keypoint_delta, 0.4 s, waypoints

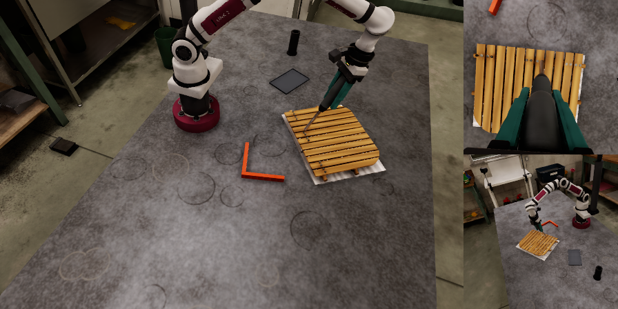R 306 581 656, -22 97 -6, -23 0 97, 34. Camera 745, 0 79 61, 100 0 0

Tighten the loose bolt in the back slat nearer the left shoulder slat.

R468477485532506520536506500
